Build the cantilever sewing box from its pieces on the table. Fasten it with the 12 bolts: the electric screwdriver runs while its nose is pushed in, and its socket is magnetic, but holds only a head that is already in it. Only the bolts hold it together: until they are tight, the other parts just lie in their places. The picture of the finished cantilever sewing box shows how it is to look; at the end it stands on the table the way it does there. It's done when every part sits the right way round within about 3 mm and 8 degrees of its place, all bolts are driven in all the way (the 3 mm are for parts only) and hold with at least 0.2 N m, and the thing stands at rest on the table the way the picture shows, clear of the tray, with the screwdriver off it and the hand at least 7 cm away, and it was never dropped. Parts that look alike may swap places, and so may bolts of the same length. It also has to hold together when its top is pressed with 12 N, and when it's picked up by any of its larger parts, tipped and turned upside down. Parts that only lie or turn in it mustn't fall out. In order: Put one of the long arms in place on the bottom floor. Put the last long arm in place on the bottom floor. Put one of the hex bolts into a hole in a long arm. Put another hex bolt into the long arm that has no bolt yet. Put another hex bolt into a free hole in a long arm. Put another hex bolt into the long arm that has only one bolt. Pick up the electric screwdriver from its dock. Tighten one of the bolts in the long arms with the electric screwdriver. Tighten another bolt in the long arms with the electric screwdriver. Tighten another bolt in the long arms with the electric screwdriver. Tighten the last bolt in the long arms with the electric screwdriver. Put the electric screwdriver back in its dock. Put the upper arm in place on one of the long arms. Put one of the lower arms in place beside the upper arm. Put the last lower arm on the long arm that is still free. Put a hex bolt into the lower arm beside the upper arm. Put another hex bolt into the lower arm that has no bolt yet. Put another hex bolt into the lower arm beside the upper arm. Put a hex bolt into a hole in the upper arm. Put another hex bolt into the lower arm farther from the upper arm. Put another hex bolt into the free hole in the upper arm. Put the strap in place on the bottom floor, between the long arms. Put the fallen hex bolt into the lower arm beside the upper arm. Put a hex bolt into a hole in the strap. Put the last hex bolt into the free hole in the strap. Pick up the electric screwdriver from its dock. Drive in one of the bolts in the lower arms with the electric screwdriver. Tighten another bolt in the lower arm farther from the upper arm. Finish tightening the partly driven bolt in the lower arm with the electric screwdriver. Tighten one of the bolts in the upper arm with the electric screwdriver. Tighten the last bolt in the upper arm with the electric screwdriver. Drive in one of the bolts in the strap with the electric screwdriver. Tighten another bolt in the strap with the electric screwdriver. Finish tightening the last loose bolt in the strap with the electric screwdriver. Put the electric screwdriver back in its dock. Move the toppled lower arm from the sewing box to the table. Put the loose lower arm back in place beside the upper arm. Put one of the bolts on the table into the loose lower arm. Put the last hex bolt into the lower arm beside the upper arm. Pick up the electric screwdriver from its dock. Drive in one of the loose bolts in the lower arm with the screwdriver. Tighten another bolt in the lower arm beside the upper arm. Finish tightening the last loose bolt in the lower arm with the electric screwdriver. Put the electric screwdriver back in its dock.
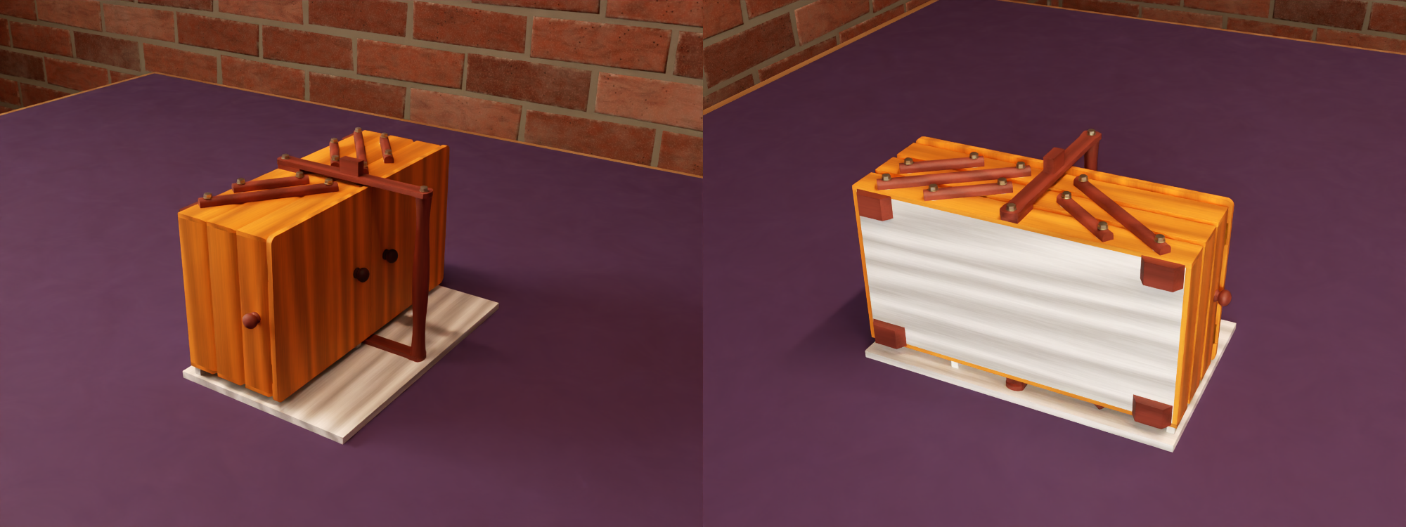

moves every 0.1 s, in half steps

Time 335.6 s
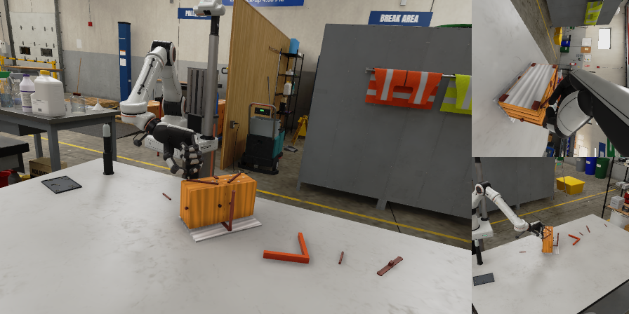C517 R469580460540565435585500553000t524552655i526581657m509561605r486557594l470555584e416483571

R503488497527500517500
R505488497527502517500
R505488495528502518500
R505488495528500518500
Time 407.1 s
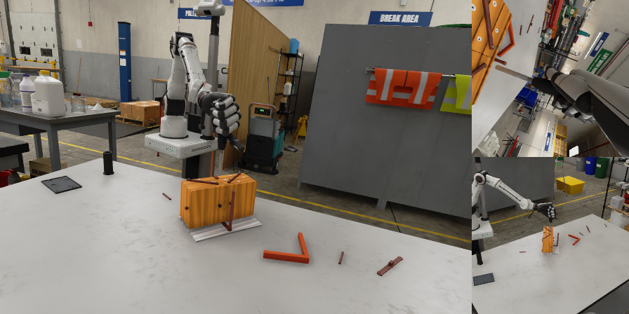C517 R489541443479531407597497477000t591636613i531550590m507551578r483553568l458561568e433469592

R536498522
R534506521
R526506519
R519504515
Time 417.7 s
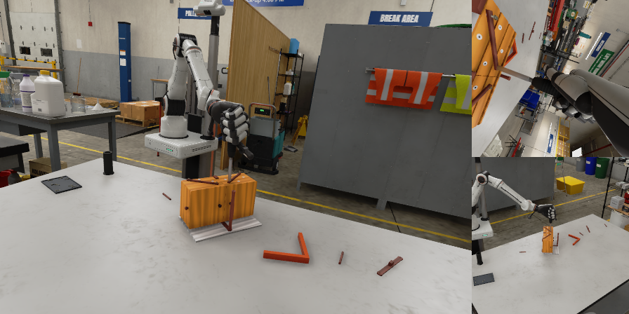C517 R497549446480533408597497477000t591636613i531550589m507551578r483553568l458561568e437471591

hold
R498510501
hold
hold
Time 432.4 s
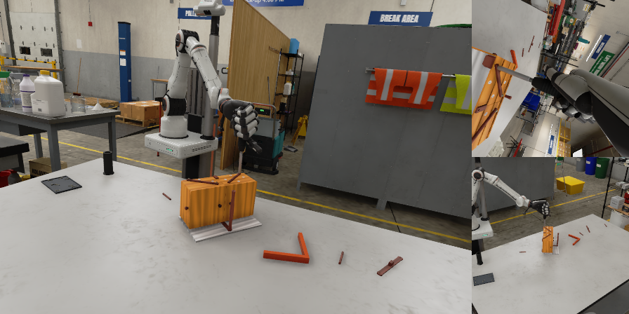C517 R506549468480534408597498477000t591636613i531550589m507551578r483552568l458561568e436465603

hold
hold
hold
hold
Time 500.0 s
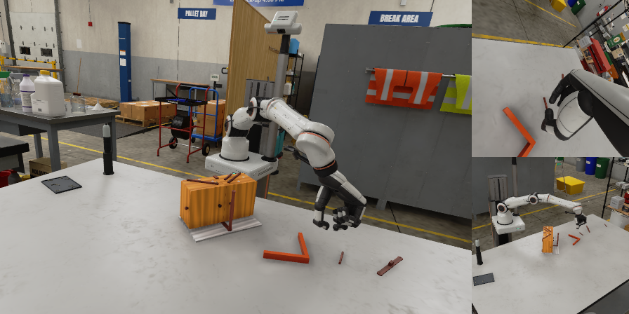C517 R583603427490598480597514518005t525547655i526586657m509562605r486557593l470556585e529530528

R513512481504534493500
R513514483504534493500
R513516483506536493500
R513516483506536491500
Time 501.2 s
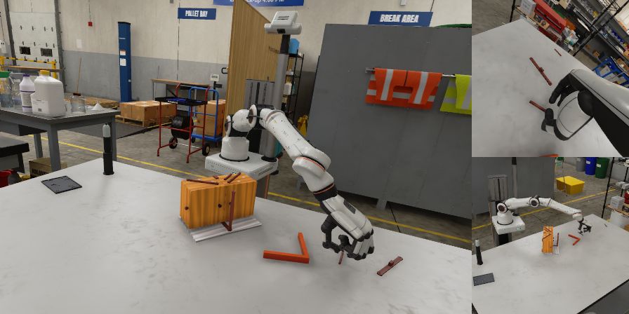C517 R590616417500600500589500454005t525547655i526586657m509562605r486557593l470556585e530536526

hold
hold
hold
hold
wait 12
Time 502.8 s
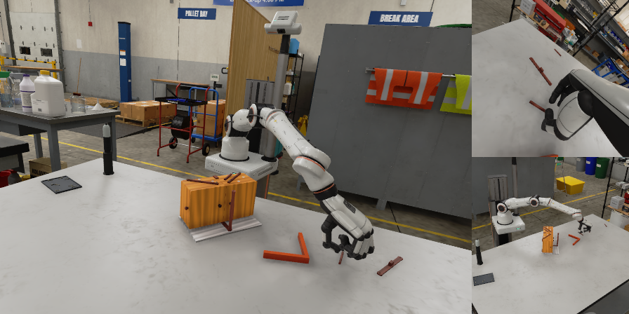C517 R590616417500600500589500454005t525547655i526586657m509562605r486557593l470556585e530535526

R496496509503500505500t500494500i499506499
R491496520507500512500t499491500i498509499
R491498529511502519500
R492502529514502526500t500496500
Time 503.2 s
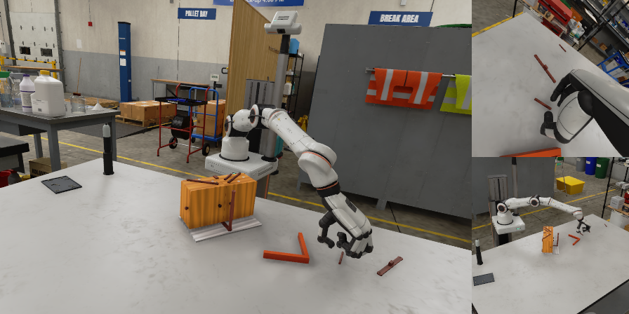C517 R588616421489599506588512453018t524539654i524594656m509562605r486557593l470556585e531536527

R492510523510500523500
R492516516507500514500
R495512513
hold
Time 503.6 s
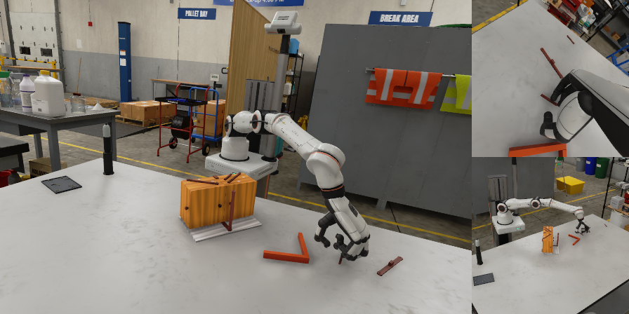C517 R587619424481597511586522454019t524539654i524595656m509562605r486557593l470556585e534541526

R499498504
hold
hold
hold
R499498504
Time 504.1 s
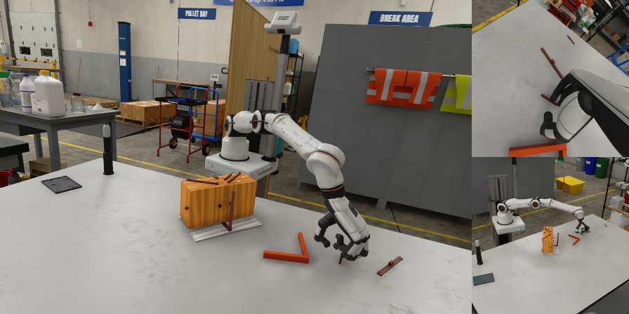C517 R587619424480597511586522454019t524539654i524595656m509562605r486557593l470556585e534541526

R499502504
R499504504
R498504506
R498502506
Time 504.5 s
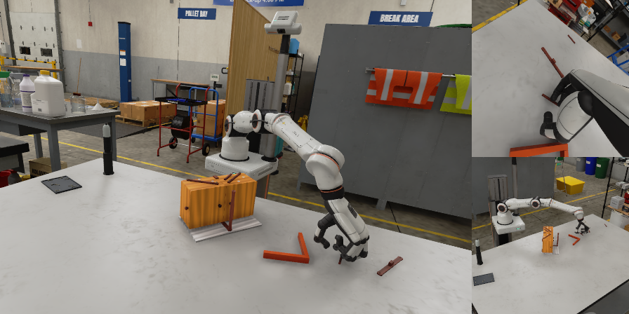C517 R587620424481598511586522454018t524539654i524595656m509562605r486557593l470556585e534540526

R494500507
R490500508i500500501
R487500509
R490500508
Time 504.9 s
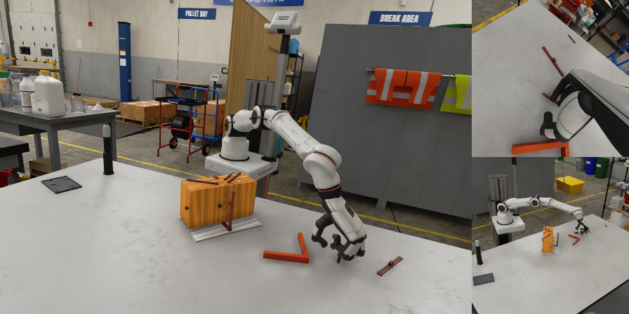C517 R585620425481598511586522454018t524539654i524594656m509562605r486557593l470556585e533537527

R492500508
R494494507
R495486505
R499484504
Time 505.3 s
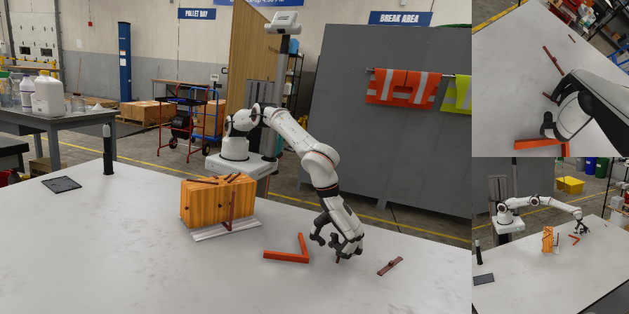C517 R584619426481598511586522454018t524539654i524595657m509562605r486557593l470556585e533534527

hold
hold
hold
R499496502
hold
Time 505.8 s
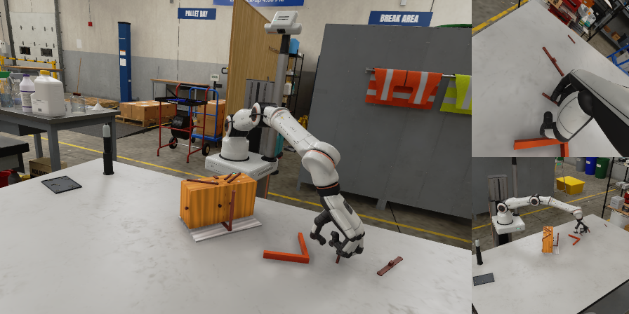C517 R584618426481598511586522454018t524539654i524595657m509562605r486557593l470556585e533534528

hold
Rt500501500i500498500
R498494499496500493500t500507500i500495500
R495488497490500483500t500510500
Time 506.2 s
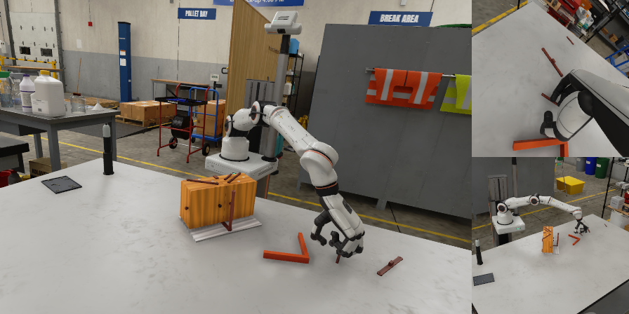C517 R584618425484598509587518454013t524542655i524592657m509562605r486557593l470556585e532533528

R495484488486500476500t500503500i501494500
R496486476486500474500t500501500i501494500
R498492467490500481500
R503496464t500501500
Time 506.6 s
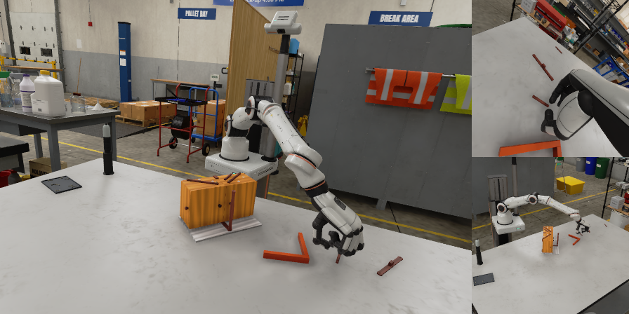C517 R584616419499600500588501453007t524545655i525586657m509562605r486557593l470556585e527528528

R505496466499500498500t500503500
R505496472t500499500
R502496484499502498500t500501499i500496498m500500499r500500499l500500499
Rt500502499i500495498m500500495r500500496l500500496
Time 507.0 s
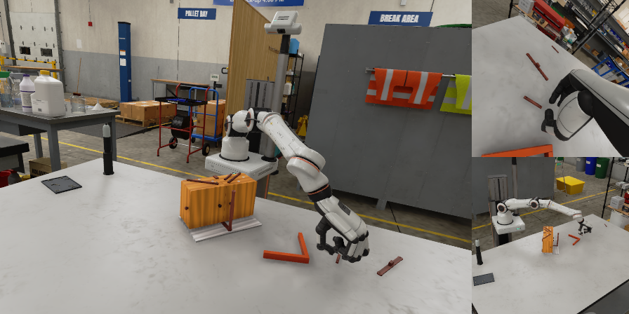C517 R585616414500600500588500453005t524546654i525584656m509561604r486557593l470556584e528539524

Rl501500496
Rm500500495r500500496l501501496
Rt500501501i499503501m500500503r500500503l500500503
Rm500500503r500500503l499499503
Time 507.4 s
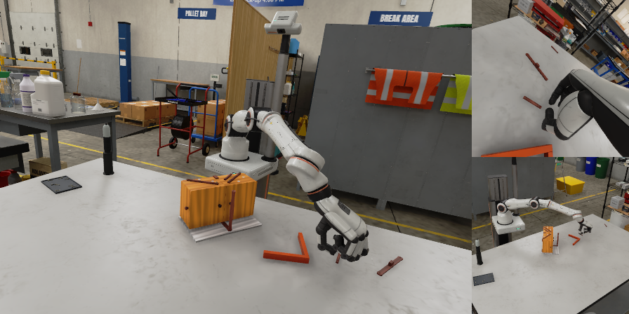C517 R585615413500600500588500453002t524549654i526583656m509561601r486557591l470556582e528539525

Rl499499503
Rm500501503r500500502l500500502
hold
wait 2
R502498509
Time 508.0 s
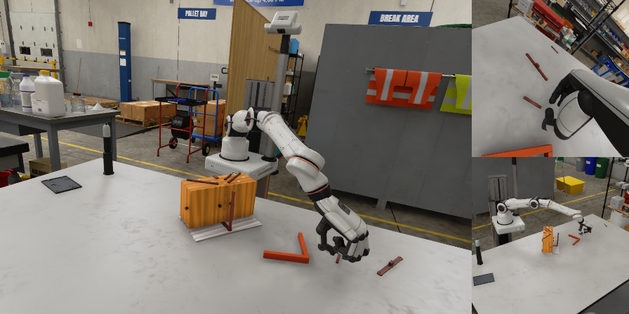C517 R585615414500600500588500453003t524549655i525585657m509562605r486557594l470556585e528539525

R510500519
R517502531
R521506538
R519512538
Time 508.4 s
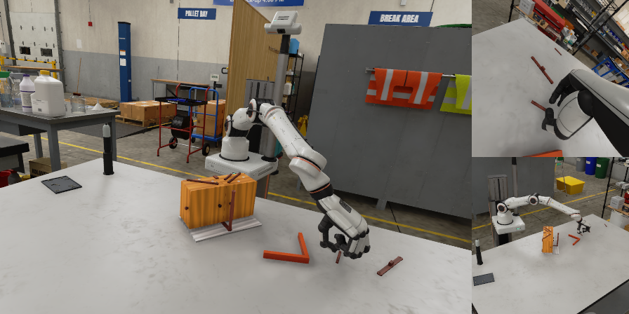C517 R589617420500600500588500453003t524549655i525585657m509562605r486557594l470556585e529530528

R515518531
R509520521
R505518512
R500514506
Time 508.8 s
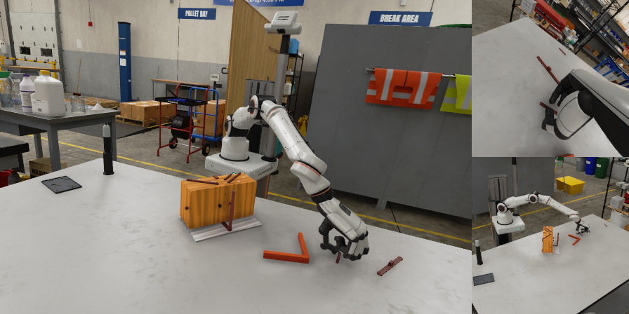C517 R591621423500600500588500452003t524549655i525585657m509562605r486557594l470556585e530527530

R499510504
R499506504
hold
hold
R499498502
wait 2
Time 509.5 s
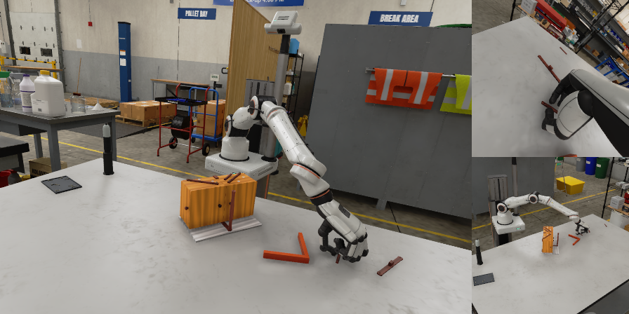C517 R591623424500600500588500453003t524549655i525585656m509562605r486557594l470556585e530528529

hold
R499496502
Rt500505500i501495500
hold
Rt500505500i501495500
Rt500503500i500495500
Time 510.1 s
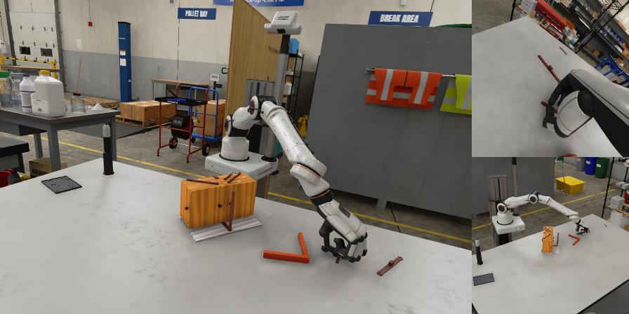C517 R591623423500600500588500453000t524554655i526580657m509562605r486557594l470556585e530528529

Rt500503500i500495500
Rt500503500i500495500
Rt500500499i500499499l500500499
Rt500501498i500498498m500500497r500500497l500500497
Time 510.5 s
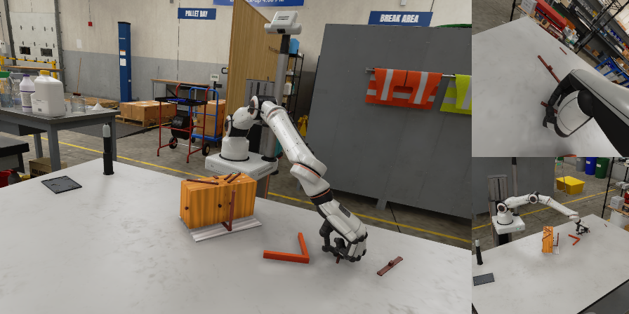C517 R591623423500600500588500453000t524554655i526578657m509562605r486557594l470556584e530527529

Rm500500496r500500496l500500496
Rt500503499i500497499m500500495r500500496
Rr499501497l500501497
Rm500500497
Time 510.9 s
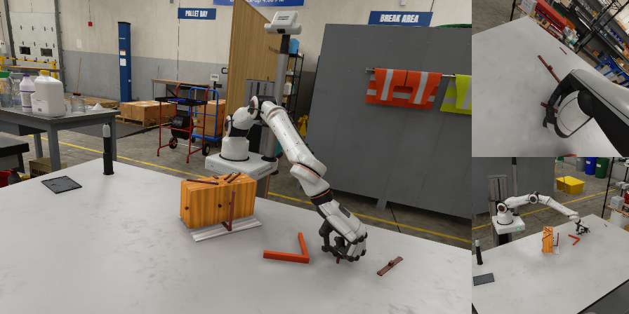C517 R591623423500600500588500453000t524554655i526577657m509562600r486558589l470556580e530528529

Rr500501498
hold
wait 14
R499492502
R499480504t501504498i501496498m500500499r500500499l500500499
